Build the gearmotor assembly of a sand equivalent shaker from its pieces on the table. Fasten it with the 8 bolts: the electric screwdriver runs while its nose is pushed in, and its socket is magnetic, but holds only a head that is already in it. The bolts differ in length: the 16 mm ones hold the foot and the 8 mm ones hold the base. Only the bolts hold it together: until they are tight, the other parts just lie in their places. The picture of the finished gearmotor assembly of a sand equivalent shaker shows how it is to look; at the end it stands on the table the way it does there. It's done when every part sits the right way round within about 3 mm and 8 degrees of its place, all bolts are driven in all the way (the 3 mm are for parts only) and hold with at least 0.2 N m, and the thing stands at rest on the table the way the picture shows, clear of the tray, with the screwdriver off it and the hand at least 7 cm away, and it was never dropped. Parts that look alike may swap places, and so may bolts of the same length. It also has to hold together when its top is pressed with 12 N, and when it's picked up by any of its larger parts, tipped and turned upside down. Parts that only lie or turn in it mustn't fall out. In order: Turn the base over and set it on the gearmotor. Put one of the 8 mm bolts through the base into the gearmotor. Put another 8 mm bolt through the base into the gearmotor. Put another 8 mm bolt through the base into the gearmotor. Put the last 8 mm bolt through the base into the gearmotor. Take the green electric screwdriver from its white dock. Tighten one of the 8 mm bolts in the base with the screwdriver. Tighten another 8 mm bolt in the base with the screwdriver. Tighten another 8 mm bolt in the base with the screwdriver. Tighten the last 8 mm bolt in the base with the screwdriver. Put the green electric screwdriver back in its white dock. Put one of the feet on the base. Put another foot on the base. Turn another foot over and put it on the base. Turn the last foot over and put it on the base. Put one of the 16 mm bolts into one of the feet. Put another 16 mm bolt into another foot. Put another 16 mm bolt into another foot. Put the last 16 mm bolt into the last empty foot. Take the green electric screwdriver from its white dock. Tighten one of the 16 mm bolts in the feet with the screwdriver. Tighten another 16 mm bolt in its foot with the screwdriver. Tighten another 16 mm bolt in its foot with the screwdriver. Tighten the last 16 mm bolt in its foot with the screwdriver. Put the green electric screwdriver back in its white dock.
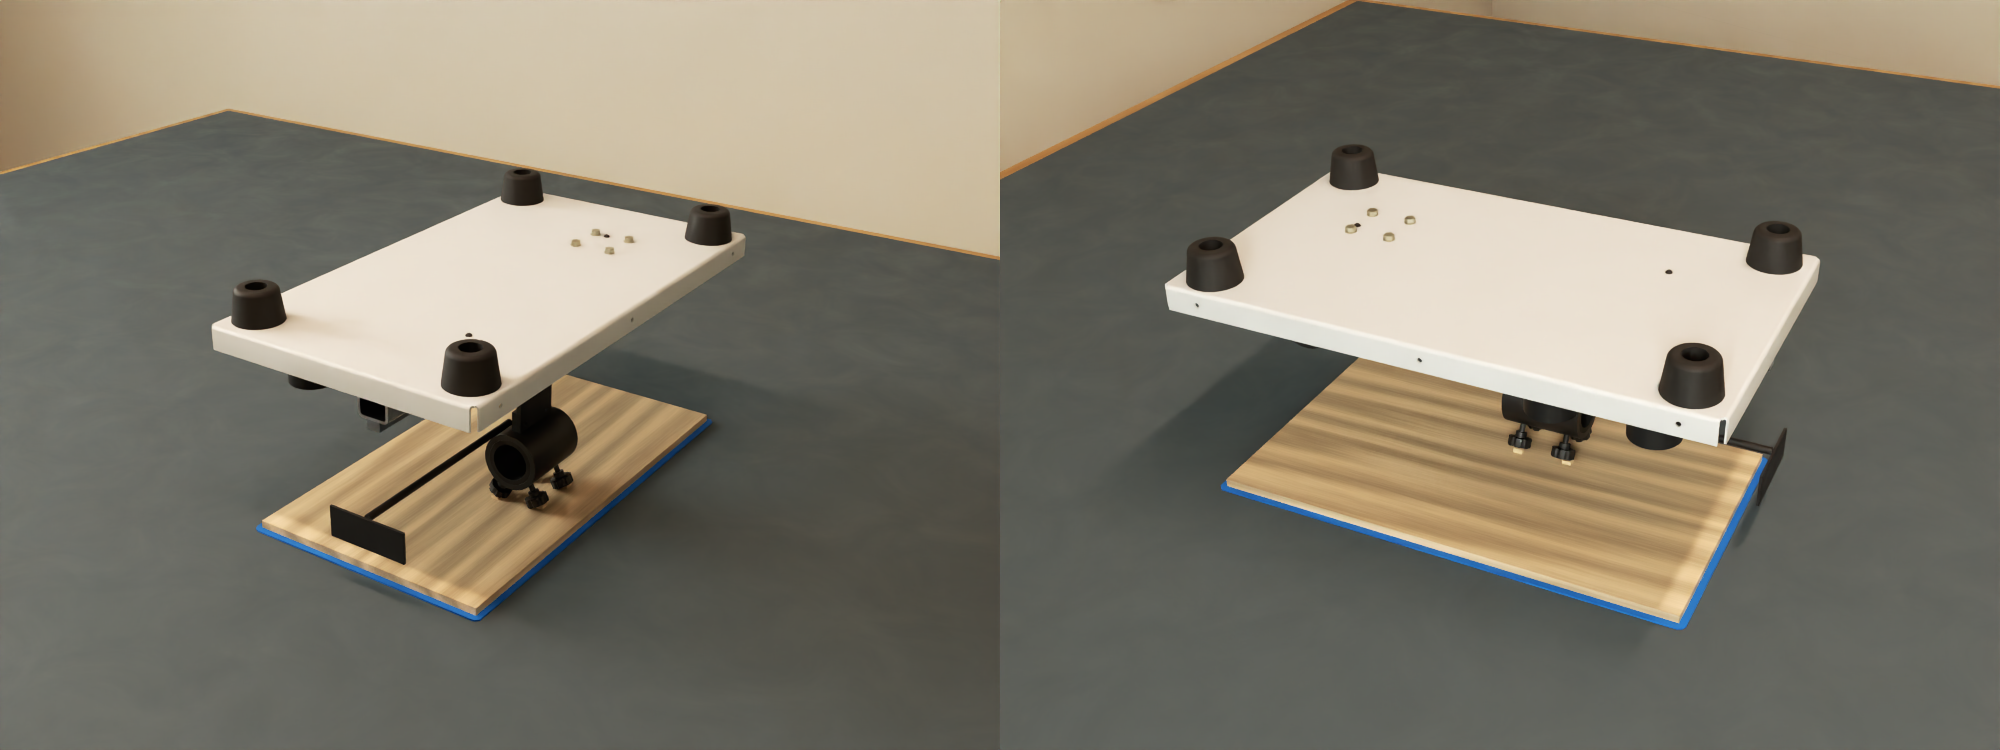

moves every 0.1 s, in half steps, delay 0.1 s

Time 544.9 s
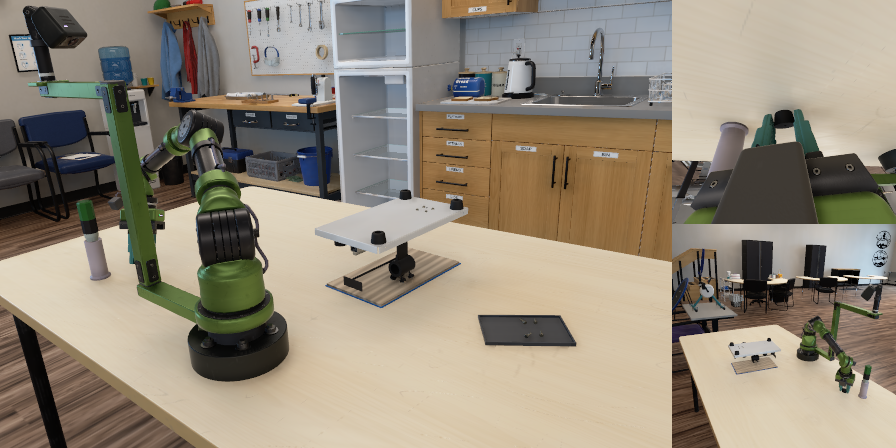C519 R376619546496596474599500483029e431531512

R500500500552500490500e505448466
R498500500550500490500e499460468
R496498500546500492500e495470472
R496498500542500494500e491476476
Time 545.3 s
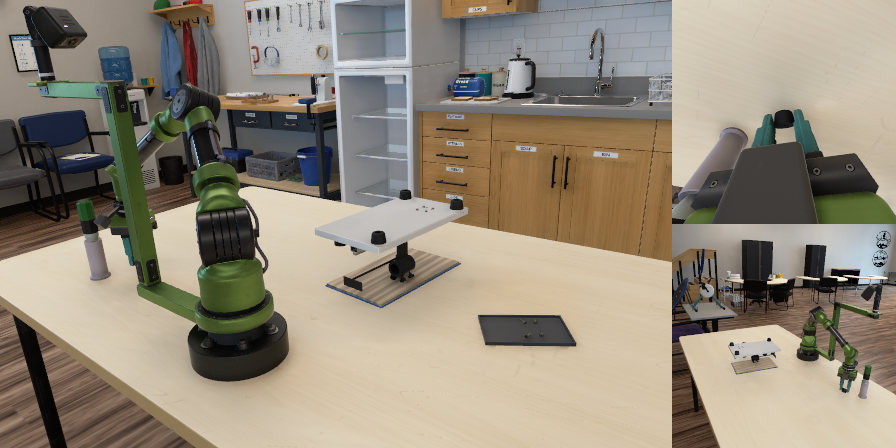C519 R376619546503599512599499483029e432522506

R500502500540500495500e483484479
R500504500538500493500e477490481
R500502502536500493500e475496485
R500502500534500495500e478502493
